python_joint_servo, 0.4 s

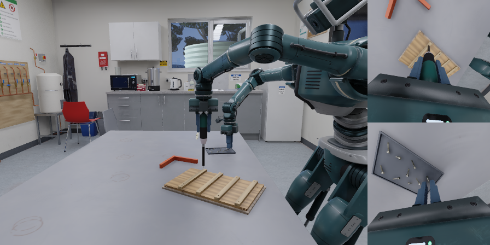R joints 84 66 -119 109 -103 59 82, 368 -325 27, -3 2 -100, -58 -82 0, 9. L joints 104 9 -114 74 -70 73 -32, 516 21 198, 0 0 -100, -100 1 0, 30. Torso joints 404. Base. Camera 529 948 404, 7 -98 -19, -100 -7 -1
right.servo_j([1.471, 1.154, -2.078, 1.906, -1.790, 1.033, 1.432])
right.gripper.move(0.009)
left.servo_j([1.817, 0.159, -1.997, 1.295, -1.214, 1.274, -0.551])
left.gripper.move(0.030)
torso.move(0.404)
base.move(0.000, 0.000, 0.000)

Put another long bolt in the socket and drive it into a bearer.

right.servo_j([1.444, 1.144, -2.087, 1.911, -1.865, 0.998, 1.484])
right.gripper.move(0.019)
left.servo_j([1.813, 0.159, -1.999, 1.301, -1.219, 1.267, -0.546])
left.gripper.move(0.000)
